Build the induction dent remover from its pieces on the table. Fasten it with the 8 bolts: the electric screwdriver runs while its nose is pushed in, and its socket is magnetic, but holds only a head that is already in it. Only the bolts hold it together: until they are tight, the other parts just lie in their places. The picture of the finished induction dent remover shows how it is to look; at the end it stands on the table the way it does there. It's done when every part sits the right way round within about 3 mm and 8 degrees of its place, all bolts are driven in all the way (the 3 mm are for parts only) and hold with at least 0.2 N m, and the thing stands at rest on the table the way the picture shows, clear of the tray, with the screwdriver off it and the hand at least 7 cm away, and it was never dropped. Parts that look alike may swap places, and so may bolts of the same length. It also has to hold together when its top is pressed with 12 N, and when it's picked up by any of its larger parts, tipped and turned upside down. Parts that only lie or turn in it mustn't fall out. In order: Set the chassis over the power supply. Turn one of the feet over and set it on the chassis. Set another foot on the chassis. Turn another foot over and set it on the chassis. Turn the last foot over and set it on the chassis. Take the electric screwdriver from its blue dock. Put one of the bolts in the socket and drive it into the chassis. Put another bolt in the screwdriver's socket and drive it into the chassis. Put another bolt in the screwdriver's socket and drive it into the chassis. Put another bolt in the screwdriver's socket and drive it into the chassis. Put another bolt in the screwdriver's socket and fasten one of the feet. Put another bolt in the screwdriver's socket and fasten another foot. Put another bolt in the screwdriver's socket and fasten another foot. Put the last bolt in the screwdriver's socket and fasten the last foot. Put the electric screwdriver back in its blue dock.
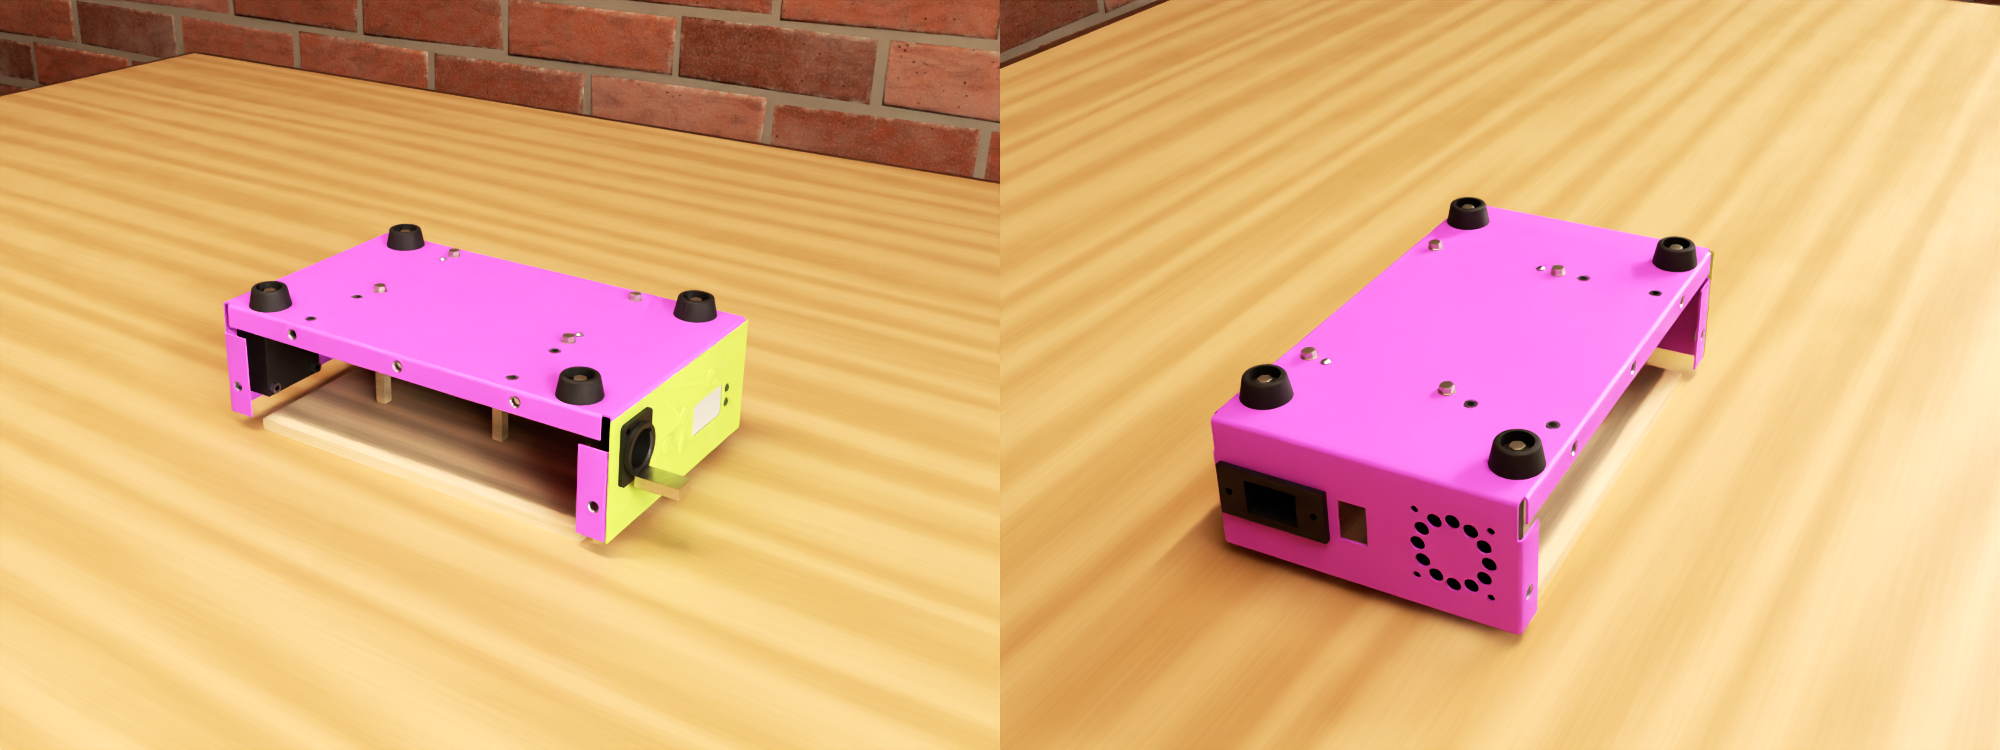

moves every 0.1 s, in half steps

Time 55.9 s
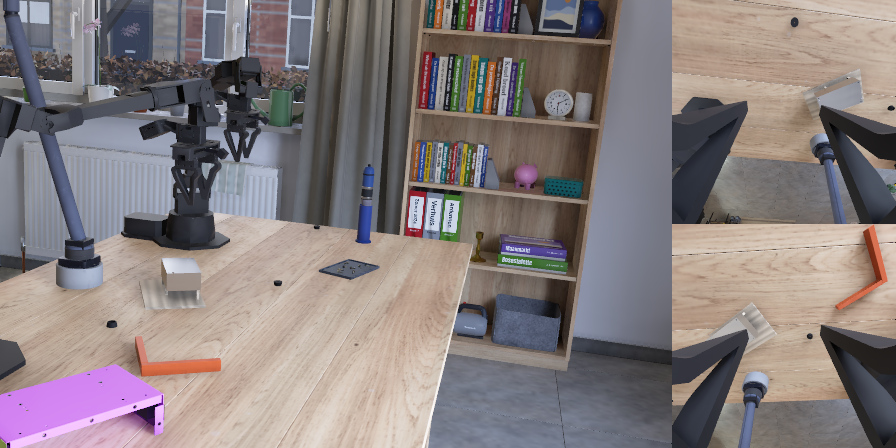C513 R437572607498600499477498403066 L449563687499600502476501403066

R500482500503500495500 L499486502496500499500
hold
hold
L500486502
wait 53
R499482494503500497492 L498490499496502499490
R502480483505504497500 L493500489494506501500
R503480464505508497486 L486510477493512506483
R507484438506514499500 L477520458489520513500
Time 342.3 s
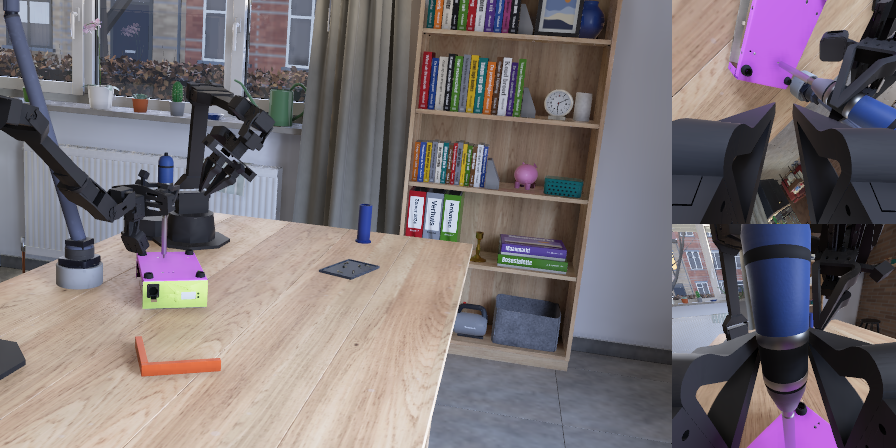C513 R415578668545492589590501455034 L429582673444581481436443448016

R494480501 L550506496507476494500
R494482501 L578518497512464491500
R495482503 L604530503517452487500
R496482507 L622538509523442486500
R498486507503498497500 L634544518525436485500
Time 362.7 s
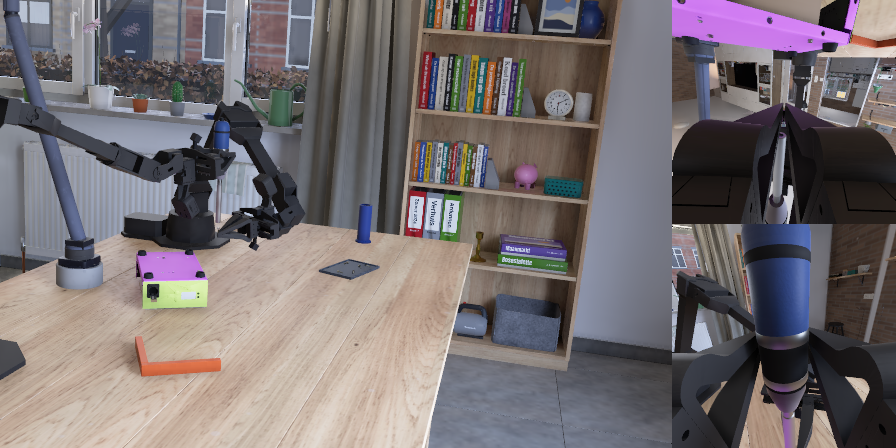C513 R446557661561492579579501439034 L440601655425513435565495424002

hold
R502474493
hold
hold
hold
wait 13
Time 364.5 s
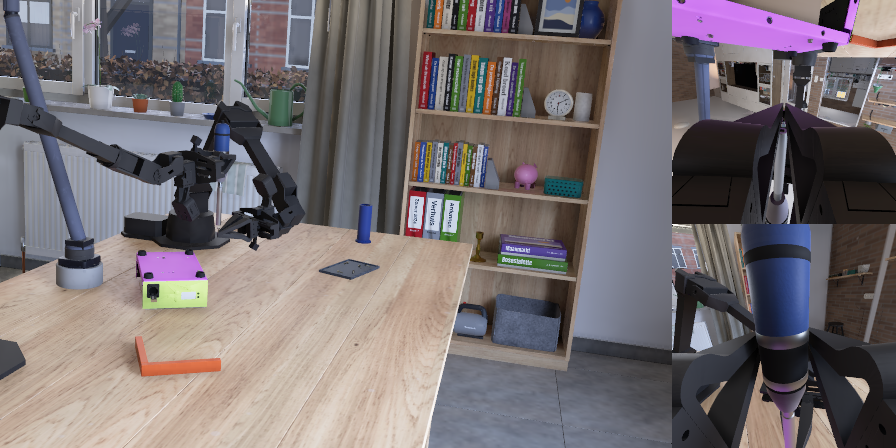C513 R447558661561492579579501439034 L440601655425513435565495424002

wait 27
R502470493
R502472493
R502474493
R502476493
R502476493
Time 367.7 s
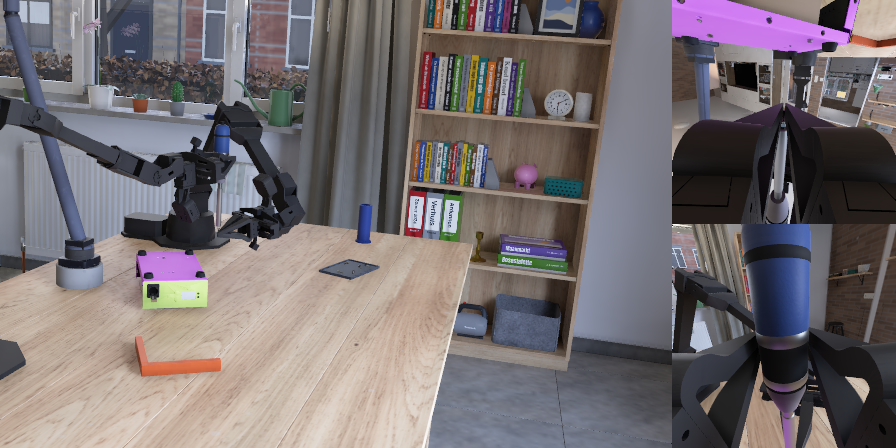C513 R447559661561492579579501439034 L440601655425513435565495424002

R502476493
R502476493
R502476493
hold
hold
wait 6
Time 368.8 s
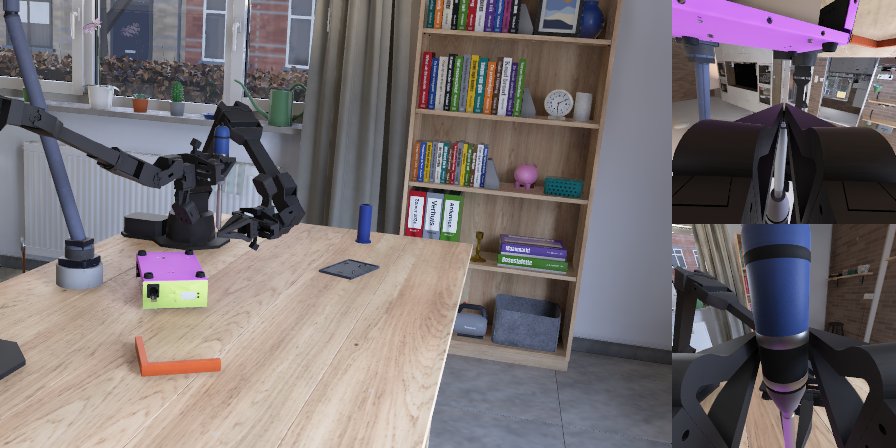C513 R447559661561492579579501439034 L440601655425513435565495424002

hold
R501484496504500499500 L503472495493500498500
R500498500500500502500 L503464495491500498500
R500514500497500503500 L500454494489500497500
R500532500495500505500 L499444494485500498500
R500534500493500506500 L499440494
R500532500
L500440494
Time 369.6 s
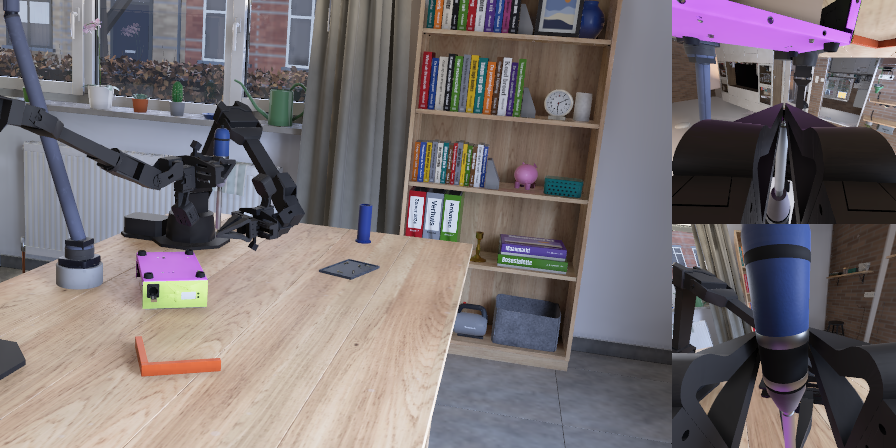C513 R446561661561493579579501439034 L439601655425513436565495424002

hold
hold
R501518498 L503442495
R500498498500500500500 L505454497489498497500
R499472496505500497500 L508470498493498498500
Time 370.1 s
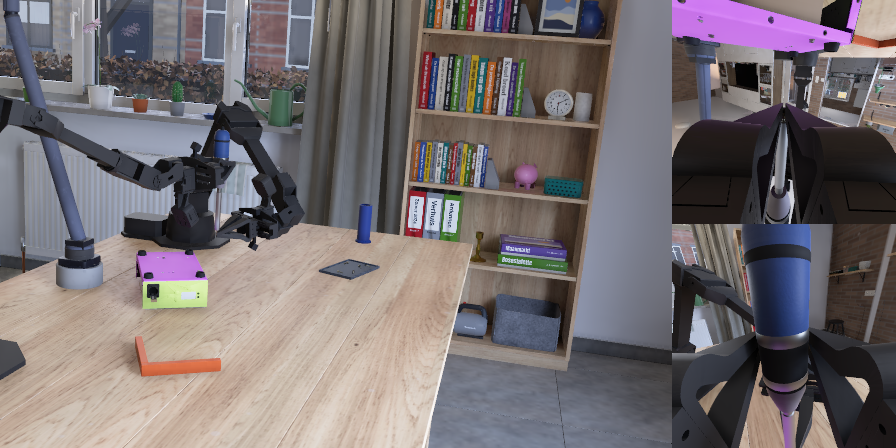C513 R446561661561493579579501439034 L439601655425513436564495424002

R499464496507500494500 L508474498
R499464496
hold
L505472497
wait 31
L505472497493498498515
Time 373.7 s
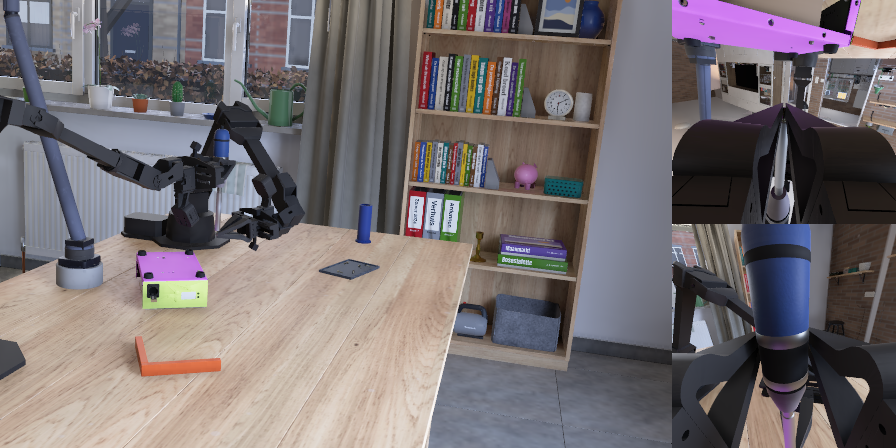C513 R446561661561493579579501439034 L439601655425514436565495424002

L505472497493498498511
hold
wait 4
R499462494
R500460494509500494500 L504476499
R500458494 L506474500
